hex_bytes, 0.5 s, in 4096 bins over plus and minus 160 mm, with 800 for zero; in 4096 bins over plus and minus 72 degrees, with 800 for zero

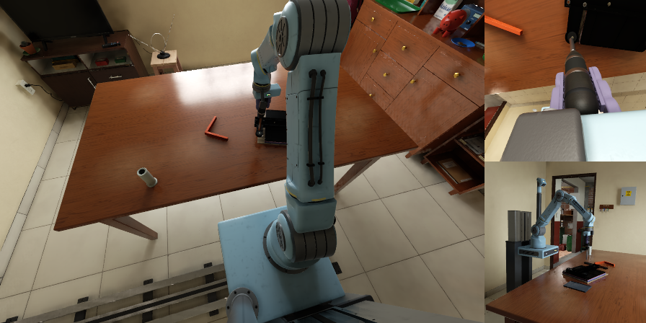R 71 522 611, -2 100 1, 97 1 24, 33. Base. Camera 751, 0 84 54, 100 0 0

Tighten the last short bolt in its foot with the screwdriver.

7F281E8A07F47FC7FFFFF800800800
